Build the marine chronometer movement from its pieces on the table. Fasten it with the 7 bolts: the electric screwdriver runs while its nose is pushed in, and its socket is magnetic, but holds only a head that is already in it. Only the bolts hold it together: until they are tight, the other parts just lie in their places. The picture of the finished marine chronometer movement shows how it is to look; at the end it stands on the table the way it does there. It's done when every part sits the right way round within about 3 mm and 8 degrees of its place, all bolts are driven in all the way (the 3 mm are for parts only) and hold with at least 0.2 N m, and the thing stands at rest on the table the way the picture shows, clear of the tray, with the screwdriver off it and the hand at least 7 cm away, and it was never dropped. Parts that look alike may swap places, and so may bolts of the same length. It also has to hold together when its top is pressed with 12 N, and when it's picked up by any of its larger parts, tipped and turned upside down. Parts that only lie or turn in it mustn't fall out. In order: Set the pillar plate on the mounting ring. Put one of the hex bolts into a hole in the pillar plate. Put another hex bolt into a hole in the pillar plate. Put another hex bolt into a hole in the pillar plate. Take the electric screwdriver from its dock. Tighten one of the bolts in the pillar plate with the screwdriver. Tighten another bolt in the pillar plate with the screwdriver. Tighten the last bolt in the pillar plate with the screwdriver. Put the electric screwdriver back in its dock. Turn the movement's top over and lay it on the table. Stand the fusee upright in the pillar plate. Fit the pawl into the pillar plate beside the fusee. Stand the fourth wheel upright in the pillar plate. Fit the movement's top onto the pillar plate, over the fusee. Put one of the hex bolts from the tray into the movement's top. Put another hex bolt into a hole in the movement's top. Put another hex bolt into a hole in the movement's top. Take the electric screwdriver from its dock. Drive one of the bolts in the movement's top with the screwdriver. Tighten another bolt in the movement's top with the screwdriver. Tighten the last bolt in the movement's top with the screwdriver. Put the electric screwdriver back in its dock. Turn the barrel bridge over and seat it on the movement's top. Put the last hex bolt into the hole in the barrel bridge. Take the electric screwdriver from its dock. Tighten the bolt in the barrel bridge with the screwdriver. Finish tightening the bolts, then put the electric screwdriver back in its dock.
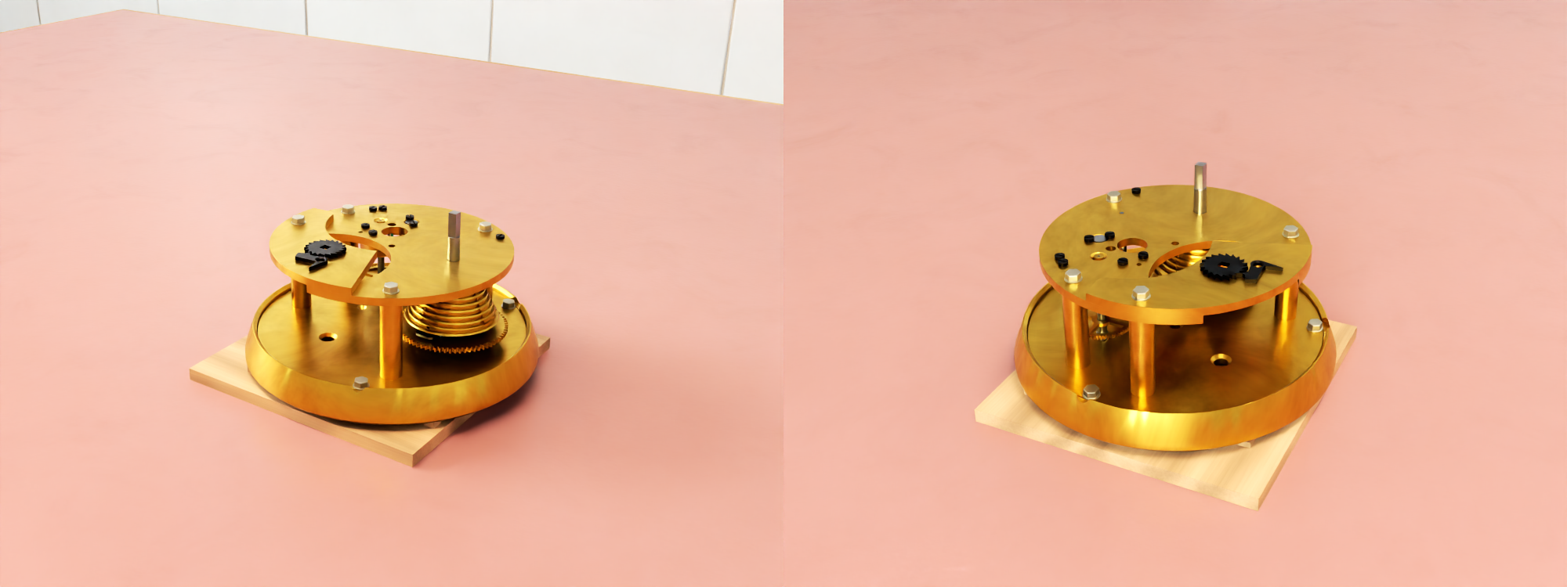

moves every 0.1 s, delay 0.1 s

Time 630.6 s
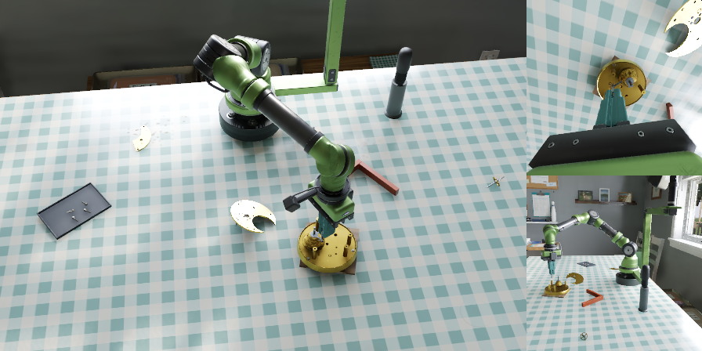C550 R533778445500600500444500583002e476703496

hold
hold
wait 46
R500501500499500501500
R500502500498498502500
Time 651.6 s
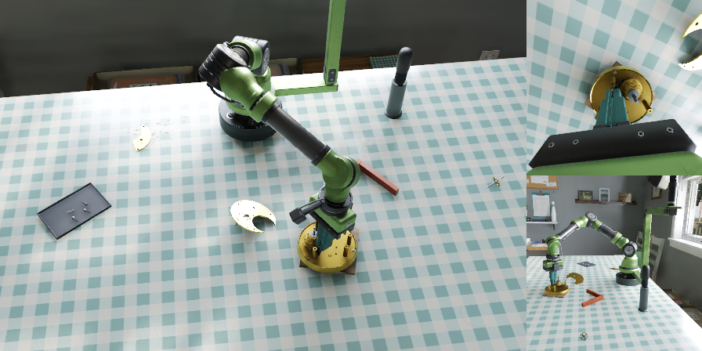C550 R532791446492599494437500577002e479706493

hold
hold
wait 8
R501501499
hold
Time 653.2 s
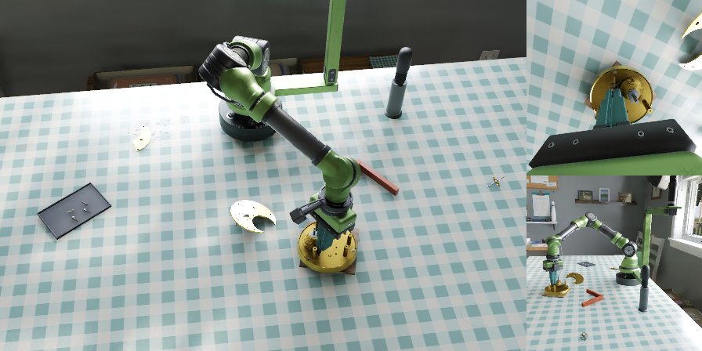C550 R532791446492599494437500577001e478706493

hold
R500501500
R499501500
R499501499
hold
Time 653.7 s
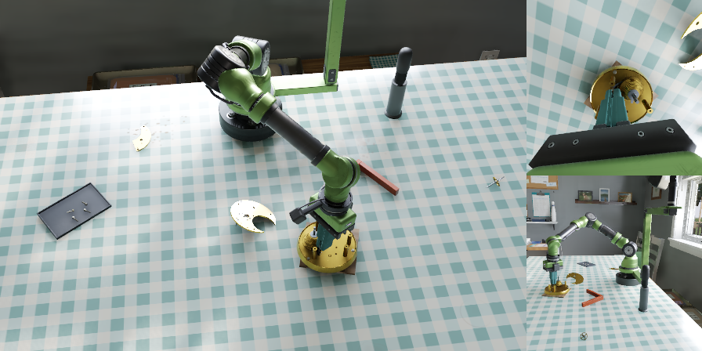C550 R532791446492599494436500577002e478707493

R499502498
hold
R500501498
R501501498
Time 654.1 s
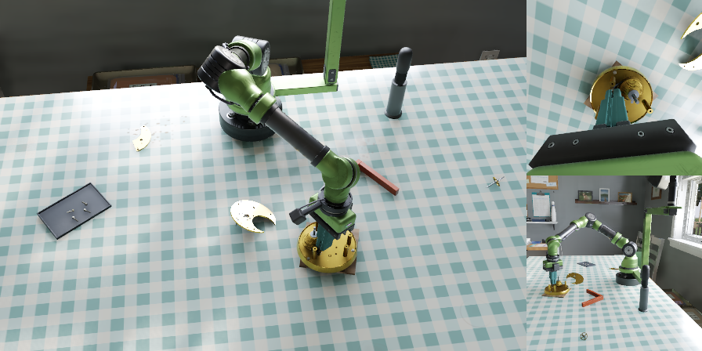C550 R532791446492600494436499577002e478707492

hold
R501501499
R501501500499500499500
hold
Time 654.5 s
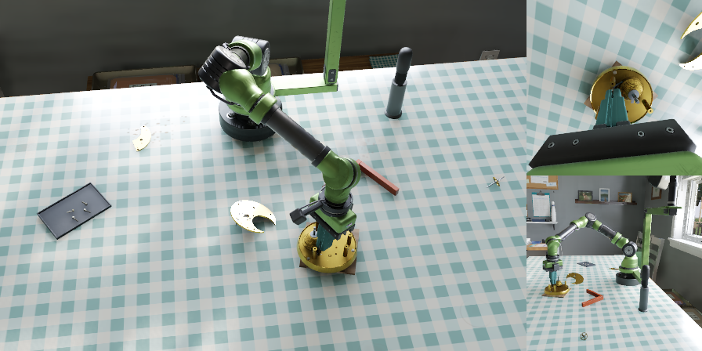C550 R532792446491599494437499577001e479707492

hold
R500502500
hold
hold
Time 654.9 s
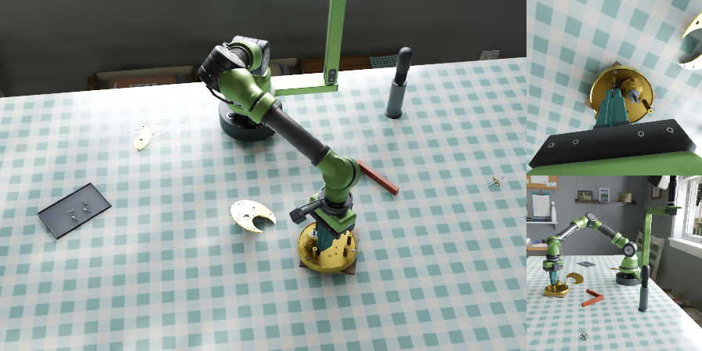C550 R532792446492599494437500577002e478707493

hold
hold
hold
hold
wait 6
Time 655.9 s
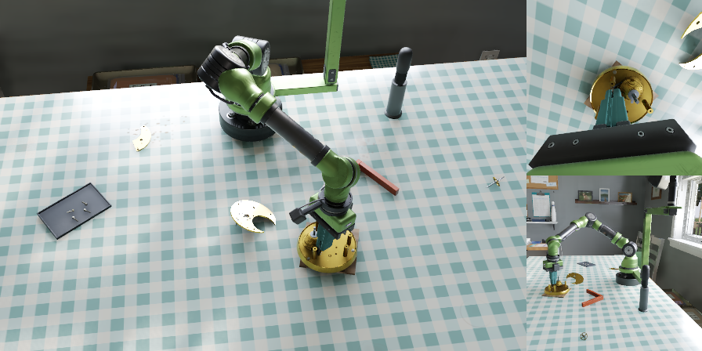C550 R532792446492599494437500577002e478707492

R500501499
hold
R500501498
R501501498
R501501499
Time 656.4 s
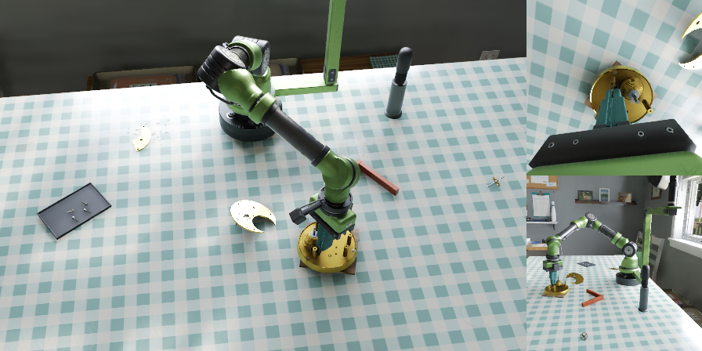C550 R532792446492600494437499577001e478707492

hold
R502501500
R501501500
R501501501
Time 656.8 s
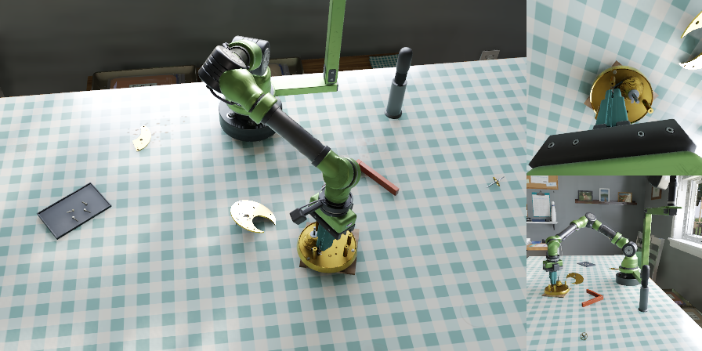C550 R532792446491599494437499578001e479707492

hold
R500501501
hold
R499501500
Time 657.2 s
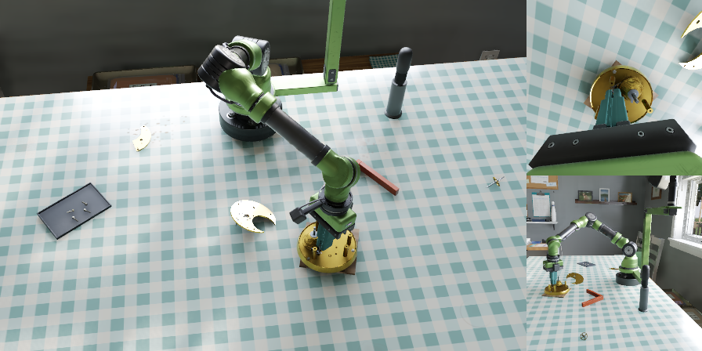C550 R532792446492599493437500577001e478706493

hold
R498501500
hold
R498499499
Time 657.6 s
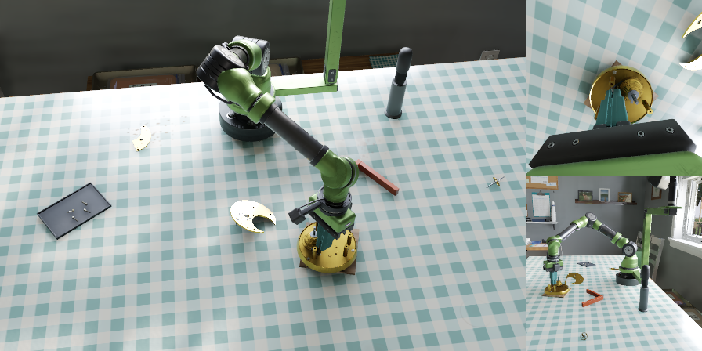C550 R532792446493600493436501577002e478707493

hold
R499499498
R500500498
hold
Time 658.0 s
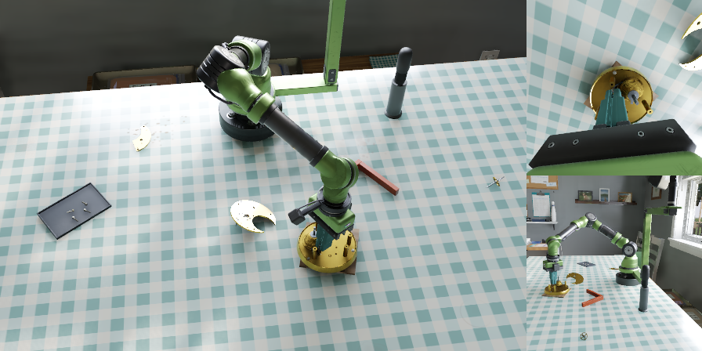C550 R532792446492600494437500577002e478707492

hold
R501500498
hold
R502500499
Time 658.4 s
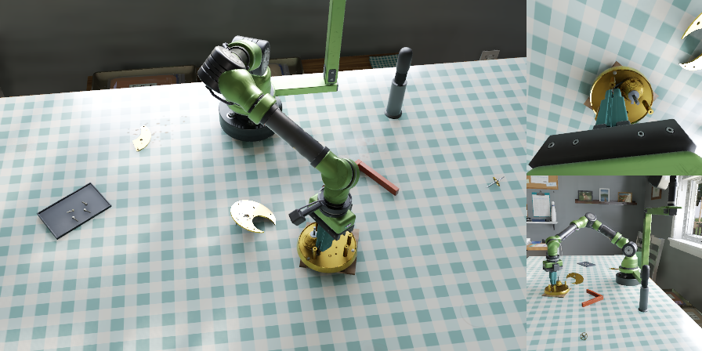C550 R532792446492600494437499578001e478707492

hold
R502500500
hold
R501500500
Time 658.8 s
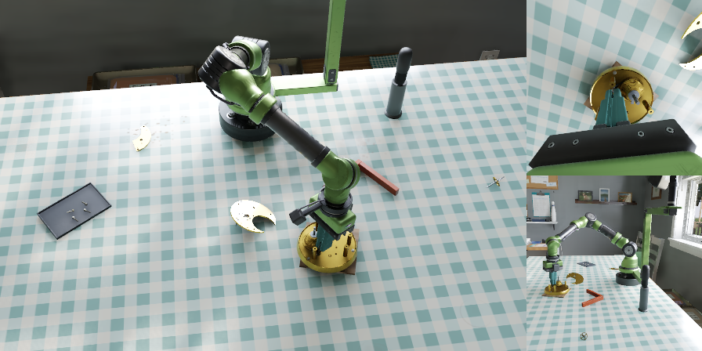C550 R532792446492599494437499578002e478707492

hold
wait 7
R500500500
hold
hold
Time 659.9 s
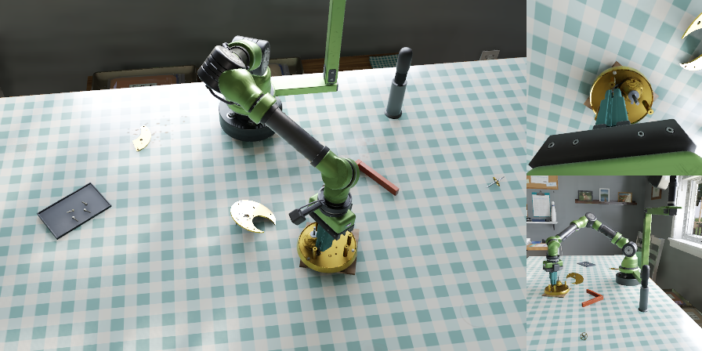C550 R532792446492599494437500577002e478707492

R501501500
R500501500499500501500
R500502500
hold
hold
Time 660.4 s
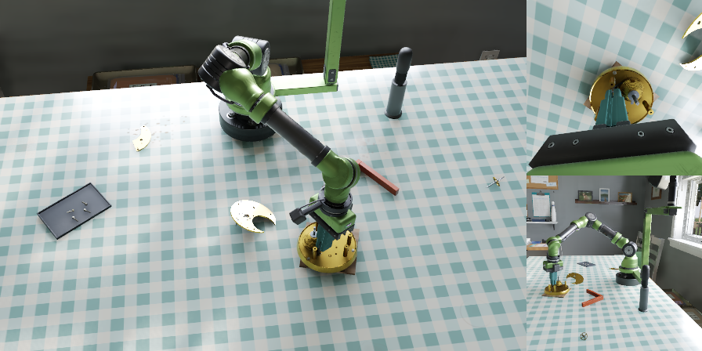C550 R532792446491599493437500577002e479706493

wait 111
R500502500500500501509
hold
hold
R500501500
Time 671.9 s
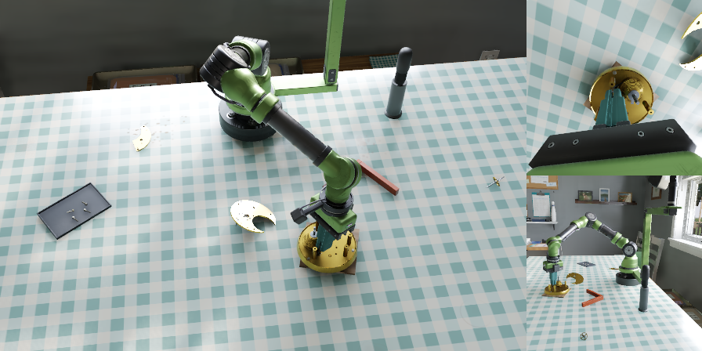C550 R532792446490599493437500577002e479706492

R500501500500500499509
hold
R500500500
R500500500500500500509
R500500500500500500515
